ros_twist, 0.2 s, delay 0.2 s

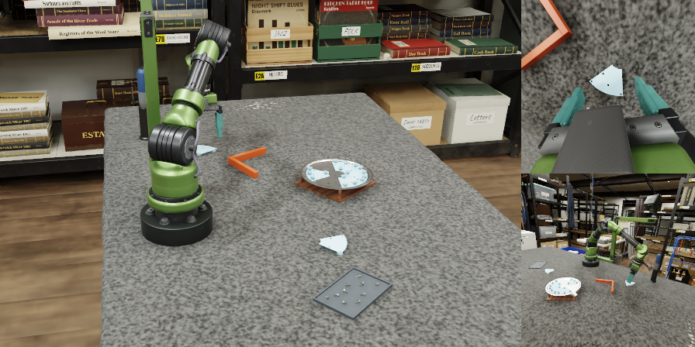R 121 452 812, 2 -21 -98, -100 -8 0, 94. Camera -90 -1337 1534, 19 88 -43, 98 -21 1

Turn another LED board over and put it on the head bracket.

twist: {linear: {x: 0.012, y: 0.016, z: -0.010}, angular: {x: -0.60, y: 0.12, z: -0.92}}
gripper: {position: 0.094}
